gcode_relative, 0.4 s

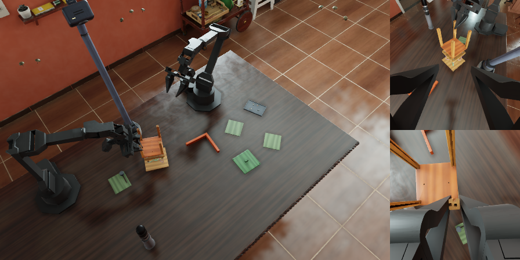R 239 -61 208, 19 37 -91, 88 -48 -1, 11. L 147 205 315, 24 -73 -64, -95 -31 0, 50. Camera 941 -272 1317, -46 34 -82, 63 77 -3

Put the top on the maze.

T1 G91 G1 X-2.0 Y6.3 Z-18.8 A0.2 B-0.6 C1.8 S6.5
